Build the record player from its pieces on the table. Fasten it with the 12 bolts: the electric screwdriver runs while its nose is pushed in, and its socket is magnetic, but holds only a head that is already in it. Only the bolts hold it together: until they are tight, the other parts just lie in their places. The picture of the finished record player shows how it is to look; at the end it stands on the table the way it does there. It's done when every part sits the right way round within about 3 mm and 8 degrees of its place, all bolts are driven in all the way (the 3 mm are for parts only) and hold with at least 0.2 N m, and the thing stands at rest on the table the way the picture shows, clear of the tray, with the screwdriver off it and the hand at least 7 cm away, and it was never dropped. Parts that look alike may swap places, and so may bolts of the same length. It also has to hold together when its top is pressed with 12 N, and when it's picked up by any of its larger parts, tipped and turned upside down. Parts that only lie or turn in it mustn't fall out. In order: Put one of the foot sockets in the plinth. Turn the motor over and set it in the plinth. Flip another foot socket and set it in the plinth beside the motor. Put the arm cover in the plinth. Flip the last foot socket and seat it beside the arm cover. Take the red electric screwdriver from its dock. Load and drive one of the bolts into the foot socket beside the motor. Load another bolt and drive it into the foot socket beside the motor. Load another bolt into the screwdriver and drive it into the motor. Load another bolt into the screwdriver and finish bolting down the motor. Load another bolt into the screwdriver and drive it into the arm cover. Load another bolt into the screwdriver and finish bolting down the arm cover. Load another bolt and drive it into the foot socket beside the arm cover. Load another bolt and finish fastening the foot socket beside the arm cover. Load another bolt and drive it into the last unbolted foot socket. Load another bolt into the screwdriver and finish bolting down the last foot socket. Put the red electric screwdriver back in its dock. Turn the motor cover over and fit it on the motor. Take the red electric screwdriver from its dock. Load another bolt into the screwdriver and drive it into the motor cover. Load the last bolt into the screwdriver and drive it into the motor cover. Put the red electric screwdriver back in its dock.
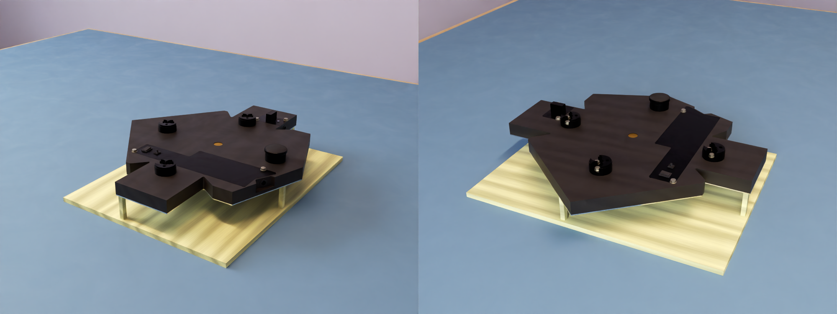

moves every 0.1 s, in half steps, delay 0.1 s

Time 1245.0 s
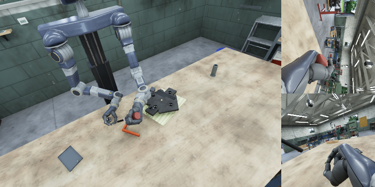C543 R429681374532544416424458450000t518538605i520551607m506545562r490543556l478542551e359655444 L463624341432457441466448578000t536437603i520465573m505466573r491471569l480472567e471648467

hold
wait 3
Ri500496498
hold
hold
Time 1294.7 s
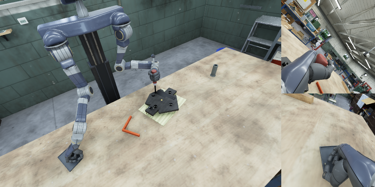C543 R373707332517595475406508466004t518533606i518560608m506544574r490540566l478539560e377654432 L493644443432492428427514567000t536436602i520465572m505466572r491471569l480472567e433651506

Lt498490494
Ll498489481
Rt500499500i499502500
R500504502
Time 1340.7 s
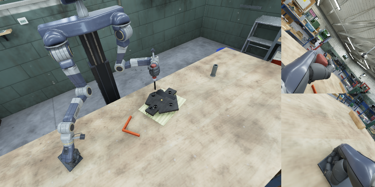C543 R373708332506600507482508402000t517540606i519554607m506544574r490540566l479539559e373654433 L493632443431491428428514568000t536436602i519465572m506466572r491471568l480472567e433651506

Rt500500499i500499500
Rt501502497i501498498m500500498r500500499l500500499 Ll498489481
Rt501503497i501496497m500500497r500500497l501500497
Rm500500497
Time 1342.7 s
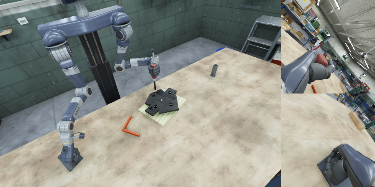C543 R373705333505600507482508402000t518540605i520553607m506545563r490543556l478542551e373654433 L493632443431491428428514568000t536436602i519465572m506466572r491471568l480472567e433651506

hold
hold
hold
Lm499490482r498487480
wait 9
Ri500495497
Rt501503499 Lm500490482
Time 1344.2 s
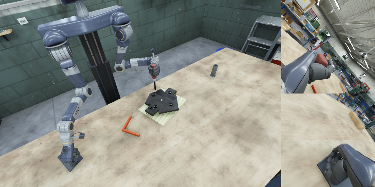C543 R373705333505600507482508402000t518540606i520553607m506545563r490543556l478542551e373654433 L493632443431491428428514568000t536436602i519465572m505466572r491471568l480472567e433651506

hold
Li502493481
hold
hold
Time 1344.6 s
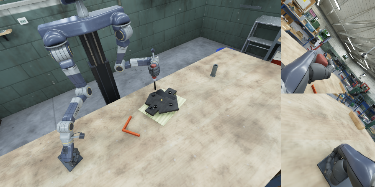C543 R373705333505600507482508402000t518540606i519553607m506545563r490543556l478542551e373654433 L493632443431491428428514568000t536436602i520465572m505466572r491471568l480472567e433651506

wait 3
Ll497489482
Rt500503499
hold
Ll498489482
R498498500500496500500
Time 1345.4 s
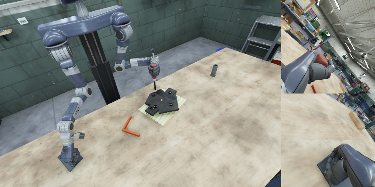C543 R373705333505600507482508402000t518540606i519553607m506545563r490543556l478542551e373654433 L493632443431491428428514568000t536436602i520465572m505466572r491471568l480472567e433651506

R496498501498490500500
R496498503498480500500 Ll498489481
R495496505496468499500
R492494503495458497500 Lr498487481
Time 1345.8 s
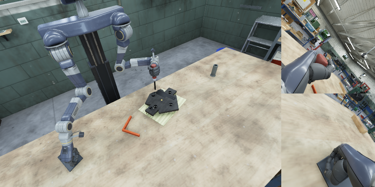C543 R372705333504600506498507400000t518540606i519553607m506545563r490543556l478542551e372654433 L493632443431491428428514568000t536436602i520465572m505466572r491471568l480472567e433651506

R488494504494450499500
R486496502494444499500
R480498503494442499500
R478496503493442497500
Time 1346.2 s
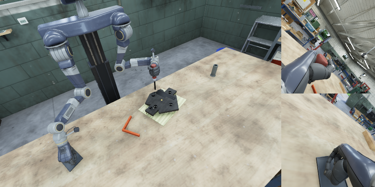C543 R369704333503600504537502407000t518540606i519553607m506545563r490543556l478542551e371654429 L493632443431491428428514568000t536436602i520465572m505466572r491471568l480472567e433651506

R476498504493446497500
R478502503496454499500
R482506503496464501500
R486508502498476500500
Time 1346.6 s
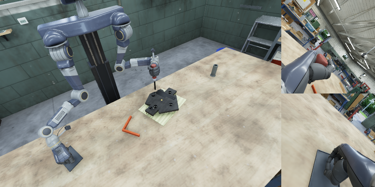C543 R365705333504600501567498426000t518540606i519553607m506545563r490543556l478542551e370652421 L493632443431491428428514568000t536436602i520465572m505466572r491471568l480472567e433651506

R492510503500488500500
R498510500500496500500 Li501492481
R500508502 Ll499489481
Lr499487481
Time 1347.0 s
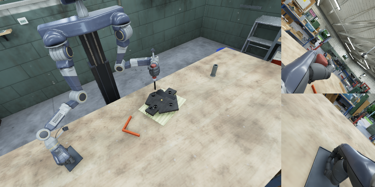C543 R364707333504600501571498430000t518540606i519553607m506545563r490543556l478542551e369651419 L493632443431491428428514568000t536436602i519465572m505466572r491471568l480472567e433651506

hold
Ri501495496
Ll498489481
R500500500
Lm500490481
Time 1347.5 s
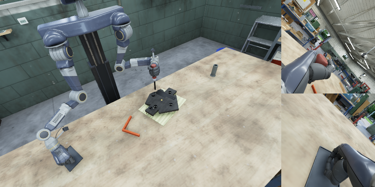C543 R364707333504600501571498430000t518540606i519553607m506545563r490543556l478542551e369651419 L493632443431491428428514568000t536436602i519465572m505466572r491471568l480472567e433651506

hold
hold
Rt500502499i501496497
Rt500501500i500499499
Rt500499500i500501500
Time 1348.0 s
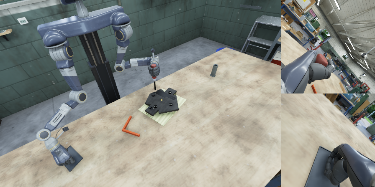C543 R364707333504600501571498430000t518540606i519553607m506545563r490543556l478542551e369651419 L493632443431491428428514568000t536436602i519465572m506466572r491471568l480472567e433651506

Rt500497500i500503500 Lr498487481
Rt500496500i500504500
Ri499504500m500500502r500499502l500499501
Ri499503500m500499507r500497503l501497503
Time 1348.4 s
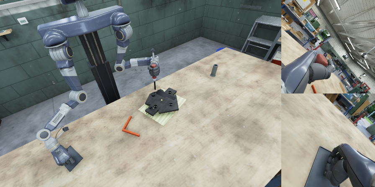C543 R364707333504600501571498430000t518537606i519557607m506545563r490543556l478542551e369651419 L493632443431491428428514568000t536436602i519465572m506466572r491471568l480472567e433651506

Rt500499500m500498508r500499505l500499504
Rm500498505r500499503l500499503
Rm500499504r499501505l500501504
Rm500500502r500499505l501499505
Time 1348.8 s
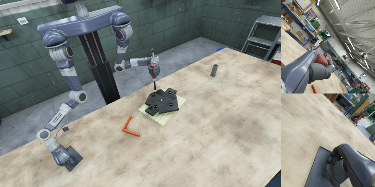C543 R364707333504600501571498430000t518536606i518559607m506543571r490541561l478540555e369651419 L493632443431491428428514568000t536436602i519465572m506466572r491471568l480472567e433651506

Rm500500502r500499505 Lm500490482
Rm500501502
hold
hold
R500496502
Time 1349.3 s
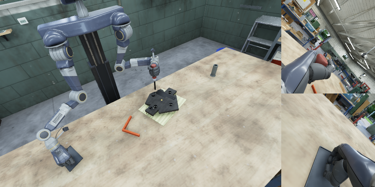C543 R364707333504600501571498430000t518536606i518559607m507543573r490540566l479539559e369651419 L493632443431491428428514568000t536436602i519465572m506466572r491471568l480472567e433651506

R500494502m500500501 Ll498489482
R501486504
R501476504
R500474502
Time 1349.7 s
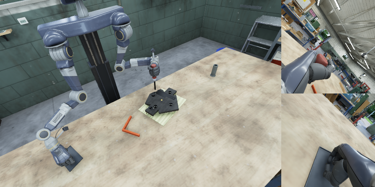C543 R364705333504600501571498430000t518536606i518559607m507543574r490540566l479539559e369652419 L493632443431491428428514568000t536436602i519465572m506466572r491471568l480472567e433651506

R498478500
R498484500
Li502493481
hold
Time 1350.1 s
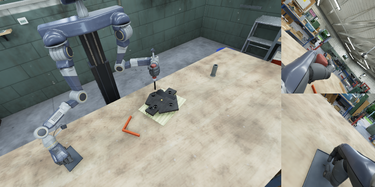C543 R364701333504600501571498430000t518536606i518559607m507543574r490540566l479539559e369651419 L493632443431491428428514568000t536436602i519465572m506466572r491471568l480472567e433651506

hold
hold
hold
hold
hold
hold
hold
hold
hold
Lr498487480
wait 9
Lm499490482
Li501492481
hold
hold
hold
hold
hold
hold
hold
hold
Lm500490482
R498498502498506498500
R498498502498514498500
R499500504498526498500
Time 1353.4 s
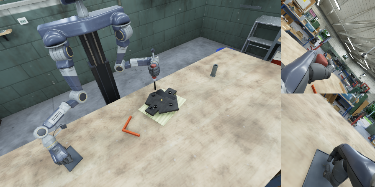C543 R364701333505600500569497427000t518536606i518559607m507543574r490540566l479539559e369652421 L493632443431491428428514568000t536436602i519465572m505466572r491471568l480472567e433651506

R501498504497540496500 Lr498487481
R501500504497552494500
R499500504495560493500
R499500504495562493500
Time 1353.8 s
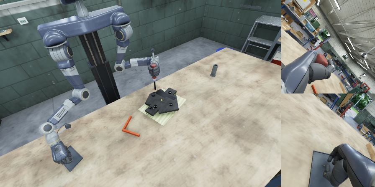C543 R364701333507600497541494409000t518536606i518559607m507543574r490540566l479539559e370654432 L493632443431491428428514568000t536436602i519465572m505466572r491471568l480472567e433651506

R499500504495564493500
R501500504495566493500
R503498504495564493500
R503498504495562493500
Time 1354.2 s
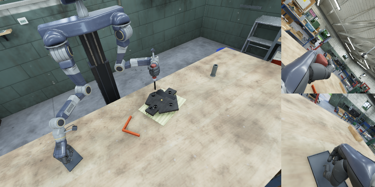C543 R364702334509599489493490401000t518536606i518559607m507543574r490540566l479539559e368655443 L493632443431491428428514568000t536436602i519465572m505466572r491471568l480472567e433651506

R501500504495562493500 Ll497489481
R500500502495564493500 Lr499487481
R498498502495566493500
R498498500495566495500 Ll498489481
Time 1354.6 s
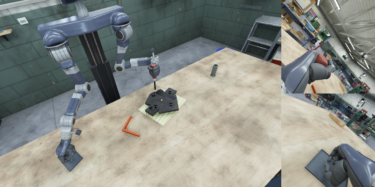C543 R365702334508598481448488415000t518536606i518559607m507543574r490540566l479539559e368655444 L493632443431491428428514568000t536436602i519465572m505466572r491471568l480472567e433651506

R498500500495566495500
R501500504495566493500 Li502492481
R501500504495566493500
R501500504495564493500
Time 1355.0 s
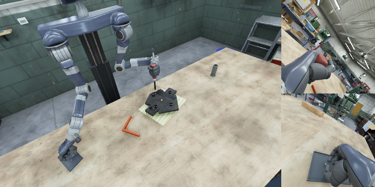C543 R364702334502597475413489451000t518536606i518559607m507543574r490540566l479539559e372655437 L493632443431491428428514568000t536436602i520465572m505466572r491471568l480472567e433651506

R501500504497564492500 Ll498489481
R500500502497566492500
R502500502495564493500
R502500502497558494500
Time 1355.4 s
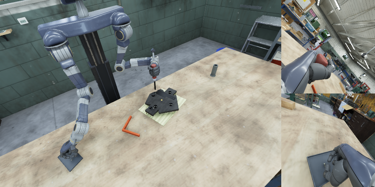C543 R364702334494596473400493499000t518536606i518559607m507543574r490540566l479539559e381652425 L493632443431491428428514568000t536436602i520465572m505466572r491471568l480472567e433651506

R500500502497552494500
R500500502497538494500 Lr498487481
R498500502497526496500
R498498500500514498500
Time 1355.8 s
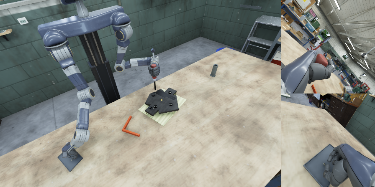C543 R365702334488596473405498532000t518536606i518559607m507543574r490540566l479539559e386648416 L493632443431491428428514568000t536436602i520465572m505466572r491471568l480472567e433651506

hold
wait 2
Ll499489481
hold
hold
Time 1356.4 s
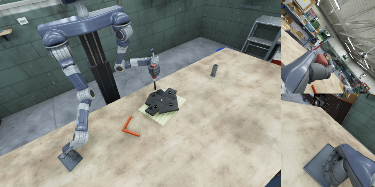C543 R365702334488596474407498536000t518536606i518559607m507543574r490540566l479539559e386647415 L493632443431491428428514568000t536436602i520465572m506466572r491471568l480472567e433651506

Ll498489481
hold
Lm500490481
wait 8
R500506502500504500500 Li501492481
R500514500498508500500
R498520500498508500500 Lm500490482
R496522501498508500500
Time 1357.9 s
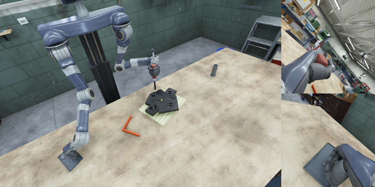C543 R365704334487596474408498539000t518536606i518559607m507543574r490540566l479539559e387646413 L493632443431491428428514568000t536436602i519465572m506466572r491471568l480472567e433651506

R496518501500506500500
R498510500
hold
hold
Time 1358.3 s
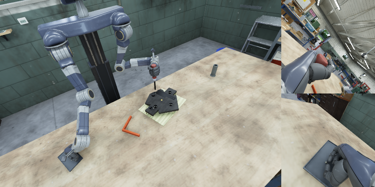C543 R364708334486596475409498542000t518536606i518559607m507543574r490540566l479539559e387645411 L493632443431491428428514568000t536436602i519465572m506466572r491471568l480472567e433651506

hold
Rt499499501
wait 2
R498500502
R498504502
R498506500
R498508500t500498501
Rt500498502
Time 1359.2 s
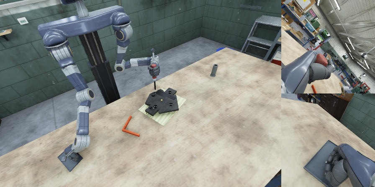C543 R364708334486596474409498542000t517536605i518558607m507543574r490540566l479539559e387645411 L493632444431491428428514568000t536436602i519465572m506466572r491471568l480472567e433651506

Ri500500501 Lr498487480
hold
Rt500497503
hold
R496504503 Ll497489482
Rt500503501i500495500
hold
R498506500i501495500 Ll498489482
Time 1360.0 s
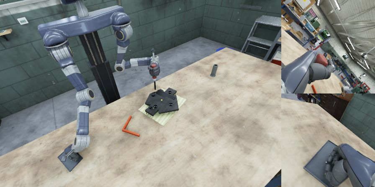C543 R364708334486596474409498542000t518538606i519555608m507543574r490540566l479539559e387645411 L493632443431491428428514568000t536436602i519465572m506466572r491471568l480472567e433651506

Rt500502501i501496500 Li502492481
Rt500502501
R496506503t500502501i500498500
Rt500499500i500499499
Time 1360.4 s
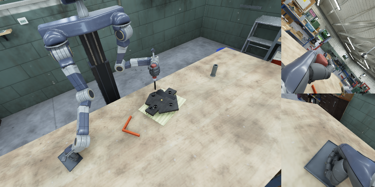C543 R365708334486596474409498542000t518540606i519552608m507543574r490540566l479539559e387645411 L493632443431491428428514568000t536436602i520465572m506466572r491471568l480472567e433651506

Rt500502498i500496497m500500497r500500498l500500498 Ll498489481
Rt501503498i501495497r500500497
Rm500500497l501500497
Rm500500497r500500497l501501497
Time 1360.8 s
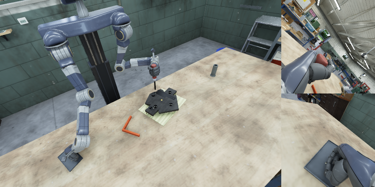C543 R364708334486596474409498542000t518539605i520552607m507543571r490540563l479539557e387645411 L493632443431491428428514568000t536436602i520465572m506466572r491471568l480472567e433651506

Rm500500497r500500497
Rm500500497l500500498
Rm500500497r500500497l500500498e481504497
R496502503m500500497l500500498 Lm499490482
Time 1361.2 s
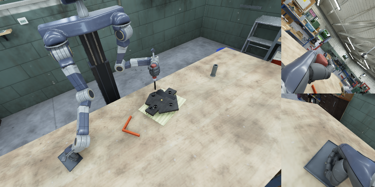C543 R364708334486596474409498542000t518539605i520552607m507543568r490540560l479540554e385646411 L493632443431491428428514568000t536436602i520465572m506466572r491471568l480472567e433651506

R496498501m500500497r500501497l500501498 Ll499489481
R496492501t500504498m500500497l500501498 Lr498487481
R498488502
R501488504m500501498r499501498l500501499 Ll498489481
